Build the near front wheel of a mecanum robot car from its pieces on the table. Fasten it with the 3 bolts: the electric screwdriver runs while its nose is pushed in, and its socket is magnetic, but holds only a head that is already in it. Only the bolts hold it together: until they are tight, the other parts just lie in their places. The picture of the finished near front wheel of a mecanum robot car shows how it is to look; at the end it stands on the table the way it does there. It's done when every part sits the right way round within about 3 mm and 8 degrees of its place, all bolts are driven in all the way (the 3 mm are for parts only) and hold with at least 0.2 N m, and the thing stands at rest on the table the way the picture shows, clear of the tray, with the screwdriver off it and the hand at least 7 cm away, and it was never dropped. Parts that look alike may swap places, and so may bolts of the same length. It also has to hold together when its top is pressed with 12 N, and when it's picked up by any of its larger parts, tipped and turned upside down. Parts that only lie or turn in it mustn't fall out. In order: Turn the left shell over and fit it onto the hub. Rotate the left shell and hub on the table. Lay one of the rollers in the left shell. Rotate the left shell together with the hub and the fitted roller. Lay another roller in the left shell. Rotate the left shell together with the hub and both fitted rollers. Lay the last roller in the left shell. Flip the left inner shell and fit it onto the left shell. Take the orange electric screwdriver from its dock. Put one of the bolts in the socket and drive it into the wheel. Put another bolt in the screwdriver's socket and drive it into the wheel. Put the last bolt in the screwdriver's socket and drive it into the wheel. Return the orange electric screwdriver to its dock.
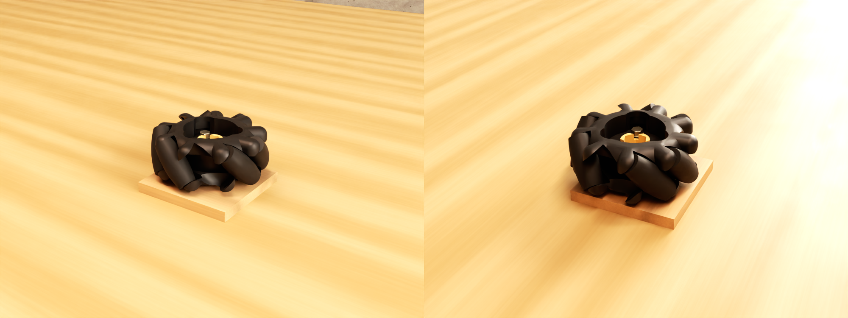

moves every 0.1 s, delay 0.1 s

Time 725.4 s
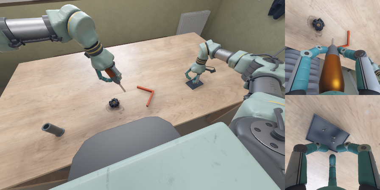C555 R596635382503600492412499453023t500480632i517510632m483510632e614560320 L469585339522597508502492600029t500523646i520490645m481489645e401522290

R503502498t500505500m504498500
R504504498t500501499i498499499m502499499
R504504497t500506496i492495494m508495494
R503504497t500510494i487492490m513492490
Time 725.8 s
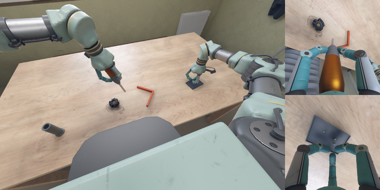C555 R598636381503600492412499453014t500485632i513508632m487508632e615561319 L469585339522597508502492600029t500523646i520490645m481489645e401522290

R503504497t500512493i485491488m515491488
R503505498i489494493m510494493
R503505498t500496504i505503505m495503505
R503505498500501500500
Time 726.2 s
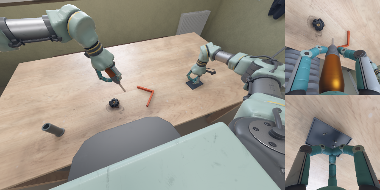C555 R599638381503600492412499453000t500492629i506503628m494503628e615561319 L469585339522597508502492600029t500523646i520490645m481489645e401522290

R503504497
R502504498
R501505498
R500505498
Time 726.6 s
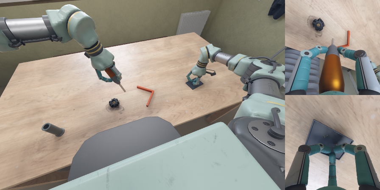C555 R600640381503600492412499453009t500488632i511506632m489506632e615562319 L469585339522597508502492600029t500523646i520490645m481489645e401522290

R500505498
R499505498
R499505498
R499505498
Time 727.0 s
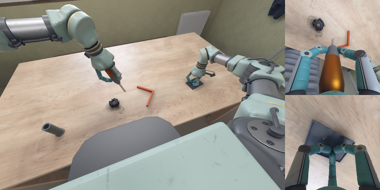C555 R600643381503600492412499453009t500488632i510506631m489506632e614563319 L469585339522597508502492600029t500523646i520490645m481489645e401522290

R500497499i501501502
R500495499
hold
hold
